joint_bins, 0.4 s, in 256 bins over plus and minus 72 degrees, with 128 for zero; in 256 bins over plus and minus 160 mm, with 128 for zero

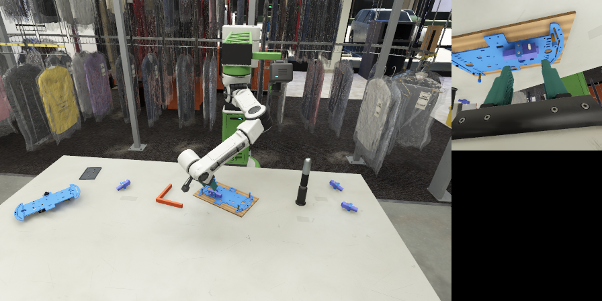R joints -22 91 117 79 -111 -95 157, 732 -90 85, -50 28 -82, -49 -87 0, 46. Torso joints 366. Base. Camera 1771 49 810, -88 -6 -46, -8 100 2

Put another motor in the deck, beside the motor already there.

128 128 126 127 128 126 128 126 136 128 128 128
